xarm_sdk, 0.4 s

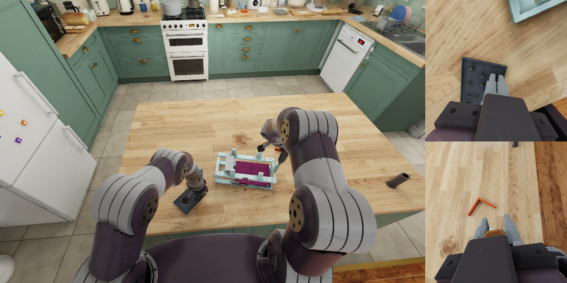R 478 -396 275, 13 -63 -76, -98 -19 -1, 35. L 419 26 23, 4 -5 -100, -71 -71 1, 6. Base. Camera 21 -8 913, 64 -6 -76, -9 -100 0
right.set_servo_cartesian([477.5, -395.8, 275.2, -179.2, -40.2, -79.3])
right.set_gripper_position(321)
left.set_servo_cartesian([418.8, 25.8, 23.3, 179.7, -3.5, -45.1])
left.set_gripper_position(54)
base.move(0.0, 0.0, 0.0)

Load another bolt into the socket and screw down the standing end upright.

right.set_servo_cartesian([477.5, -395.6, 276.1, -179.2, -40.1, -79.3])
right.set_gripper_position(232)
left.set_servo_cartesian([418.4, 25.7, 18.4, 179.6, -3.6, -45.7])
left.set_gripper_position(72)
base.move(0.0, 0.2, 0.0)
